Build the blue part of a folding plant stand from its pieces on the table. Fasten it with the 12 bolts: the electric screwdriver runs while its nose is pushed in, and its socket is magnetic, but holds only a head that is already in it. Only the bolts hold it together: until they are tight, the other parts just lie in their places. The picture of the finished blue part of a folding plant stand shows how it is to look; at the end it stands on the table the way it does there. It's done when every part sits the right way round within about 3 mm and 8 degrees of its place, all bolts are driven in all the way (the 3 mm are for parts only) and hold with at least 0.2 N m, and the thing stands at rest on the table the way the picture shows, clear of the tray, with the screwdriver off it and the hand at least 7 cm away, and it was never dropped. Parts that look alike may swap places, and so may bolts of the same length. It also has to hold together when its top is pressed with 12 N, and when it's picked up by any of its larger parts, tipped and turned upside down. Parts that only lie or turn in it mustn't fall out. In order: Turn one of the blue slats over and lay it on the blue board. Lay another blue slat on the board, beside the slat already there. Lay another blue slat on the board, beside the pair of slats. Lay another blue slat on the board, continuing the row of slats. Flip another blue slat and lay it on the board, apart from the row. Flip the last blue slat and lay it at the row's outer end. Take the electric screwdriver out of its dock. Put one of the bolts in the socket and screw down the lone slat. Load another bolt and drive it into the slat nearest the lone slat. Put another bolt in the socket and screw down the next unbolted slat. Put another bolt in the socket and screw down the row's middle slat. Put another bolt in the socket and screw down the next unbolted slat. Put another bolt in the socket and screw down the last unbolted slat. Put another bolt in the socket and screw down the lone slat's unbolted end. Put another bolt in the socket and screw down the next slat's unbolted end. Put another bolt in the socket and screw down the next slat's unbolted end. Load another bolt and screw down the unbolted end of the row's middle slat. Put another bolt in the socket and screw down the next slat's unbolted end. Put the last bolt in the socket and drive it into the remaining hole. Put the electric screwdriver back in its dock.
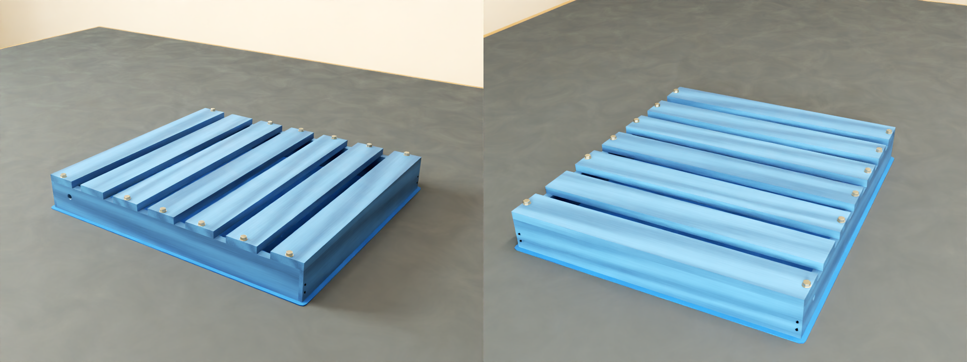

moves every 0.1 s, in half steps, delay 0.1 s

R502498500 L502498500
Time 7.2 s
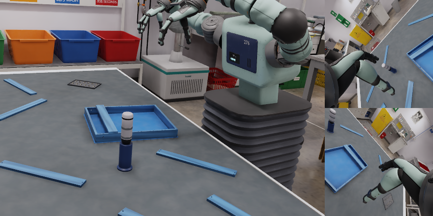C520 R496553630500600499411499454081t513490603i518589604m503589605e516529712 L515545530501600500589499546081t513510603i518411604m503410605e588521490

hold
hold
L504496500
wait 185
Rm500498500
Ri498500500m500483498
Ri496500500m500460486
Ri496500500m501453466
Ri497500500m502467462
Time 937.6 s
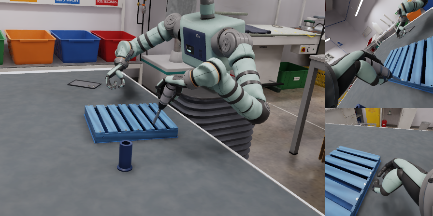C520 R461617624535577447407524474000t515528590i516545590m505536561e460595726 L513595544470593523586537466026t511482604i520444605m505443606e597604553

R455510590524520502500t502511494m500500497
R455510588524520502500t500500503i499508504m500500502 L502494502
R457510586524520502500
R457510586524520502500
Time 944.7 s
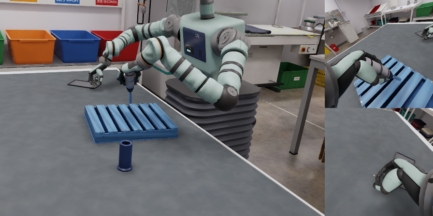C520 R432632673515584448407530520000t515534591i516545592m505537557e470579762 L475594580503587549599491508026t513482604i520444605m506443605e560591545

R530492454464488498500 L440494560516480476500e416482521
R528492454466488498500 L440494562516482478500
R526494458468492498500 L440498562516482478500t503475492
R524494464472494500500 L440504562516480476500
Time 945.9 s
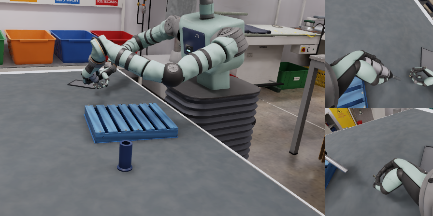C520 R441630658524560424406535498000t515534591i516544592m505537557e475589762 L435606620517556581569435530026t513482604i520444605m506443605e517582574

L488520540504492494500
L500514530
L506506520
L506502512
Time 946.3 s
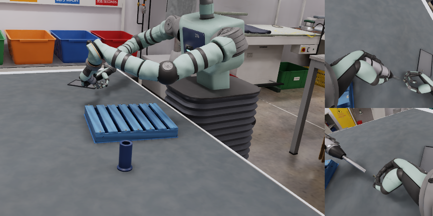C520 R441629658524560424406535498000t515534591i516544592m505537557e475589762 L433610627516554583566432532026t513482604i520444605m506443605e515583579

L504500506m499513494
hold
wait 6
Ri500497499
hold
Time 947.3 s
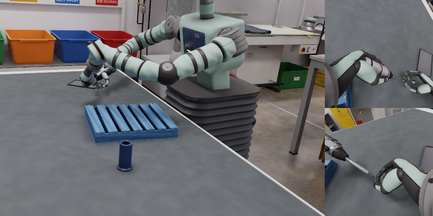C520 R441629658524560424406535498000t515534591i516544592m505537557e475589762 L433611628516554583567432532026t513482604i520444605m506443605e515583579

hold
hold
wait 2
L504494498502502502500
R502496498 L502494498502504508500
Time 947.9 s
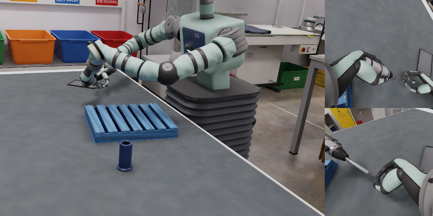C520 R441629658524560424406535498000t515534591i516544592m505537557e475589762 L433611628516554583567433531026t513482604i520444605m506443605e515584579

R502494496 L502494498504508516500
Ri501498498 L502494498506514524500
R504494498 L502494500506518526500
R504496498 L500494500506518528500
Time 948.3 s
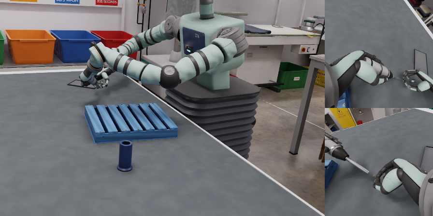C520 R441629658524560424406535498000t515534591i516544591m505537557e475589762 L433610628516554583580443522026t513482604i520444605m506443605e517587578

L500494500506516528500
L502494498508516528500
L502492498506516526500
L502494500504512520500
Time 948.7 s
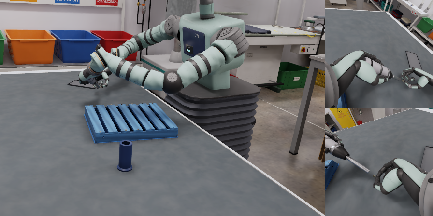C520 R441629657524560424406535498000t515534591i516544591m505537557e475589762 L432610628515553583592461508026t513482604i520444605m506443605e520592579

L502494500504508512500
R502496500
hold
Ri500498499 L504496500
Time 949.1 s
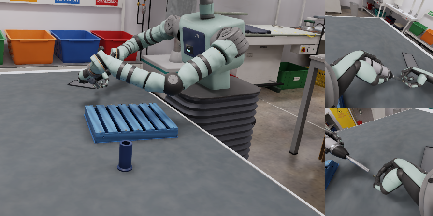C520 R441629658524560424406535498000t515534591i516544591m505537557e475589762 L432610628515553584594466504026t513482604i520444605m506443605e520593579

hold
hold
hold
hold
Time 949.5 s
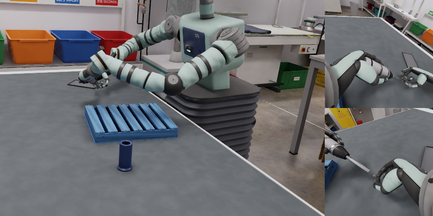C520 R441629658524560424406535498000t514534591i516544591m505537557e475589762 L432610628515553584594466505026t513482604i520444605m506443605e520593579

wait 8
R502496498
R498494492502498500500
R496492488504496500500
R498492488504496500500
R498492490504498500500
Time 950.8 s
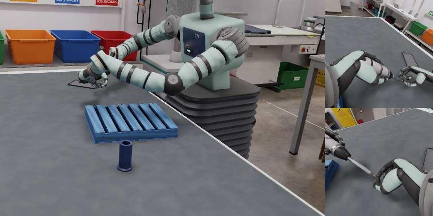C520 R440628656525562426406535497000t514534591i516544591m505537557e473589760 L432610628515553584594466505026t513482604i520444605m506443605e520593579

R500492494
R502492496
hold
hold
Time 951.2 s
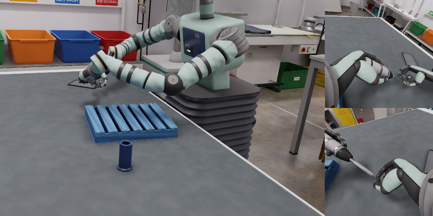C520 R439628655526562426406535497000t515534591i516544591m505537557e472588759 L432610628515553584594466505026t513482604i520444605m506443605e520593579

hold
hold
hold
Rt501502499
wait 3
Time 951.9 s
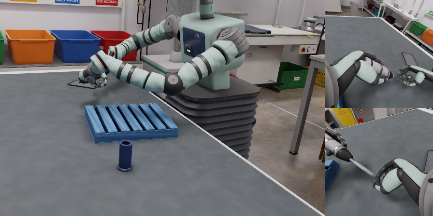C520 R439628655526562426406535497000t515534591i516544591m505537557e472588759 L432610628515553584594466505026t513482604i520444605m506443605e520593579

R502496498
R502494494
R502492492
hold
R504496500t500502499
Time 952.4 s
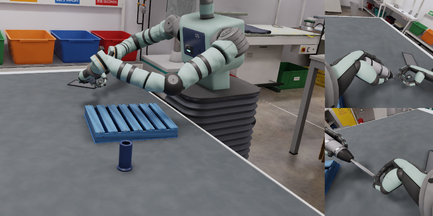C520 R439627654526562426406535497000t515534591i516544591m505537557e471589758 L432610628515553584594466504026t513482604i520444605m506444605e520593579

R504498504
R504502508
R504504512
R504502512
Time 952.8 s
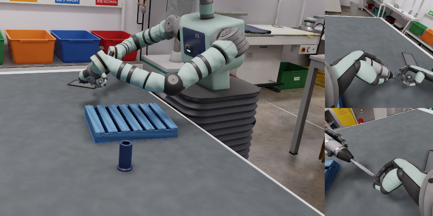C520 R440628655526562426406535497000t515534591i516544592m505537557e472588759 L432610628515553584594466504026t513482604i520444605m506443605e520593579

R506502510
R506502508t500502498
R508496506t500502499
R508492504
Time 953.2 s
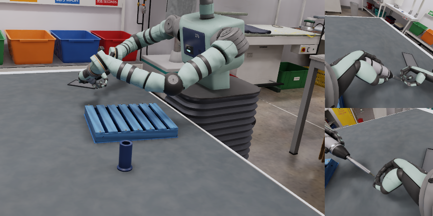C520 R440629657526562426406535497000t515535590i516543591m505537557e473588761 L432610628515553584594466505026t513482604i520444605m506443605e520593579

hold
hold
hold
hold
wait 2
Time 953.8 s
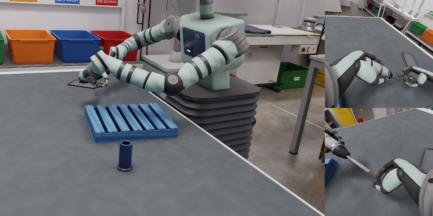C520 R441629658526562426406535497000t515535590i516543591m505537557e473587761 L432610628515553584594466505026t513482604i520444605m506443605e520593579

hold
hold
hold
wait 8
R506498502 L504494496
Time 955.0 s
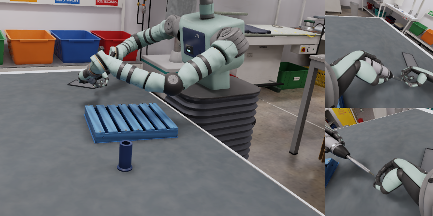C520 R441629658526562426406535497000t515535590i516543591m505537557e473587761 L432610628515553584594466505026t513482604i520444605m506443605e520593579

R508500502 L504490492
R516498490498496502500t499496501i499504501m500500501 L514482482496504502500
R526494476494492502500t498486502i498515502m500500503 L524472472492506506500
R538488454492488504500t498479501i497521501m500500502 L538462460488508508500
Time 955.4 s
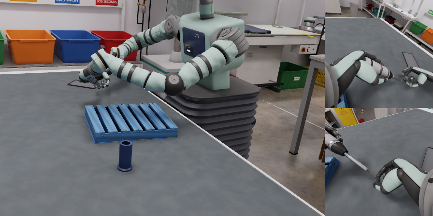C520 R444629655527561426406534493000t514531591i515548592m505536558e474589761 L434607624516556581595468504026t513482604i520444605m506443605e522593576

R548482434490484504500t498482500i498519499m500500502 L552452452486510510500
R553476424490480504500t499488500m500500503 L560446446482512510500
R555474420490480504500t499494499i499505499 L564446444480514510500
R555472418488480504500t500497499 L566448444480514512500e534482450
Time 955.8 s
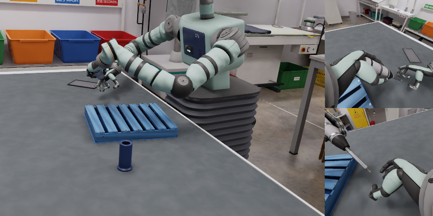C520 R455625639536556426407530478027t512512591i513567591m505536562e472597750 L447597613517568571597476500026t513482604i520445605m506443605e530590563

R555474416488480504500 L566452444480516512500
R555474416488480506500 L570464443478516512500
R555474416488482506500 L574474439478516512500
R555474416488482504500e489518422 L574482437478516512500
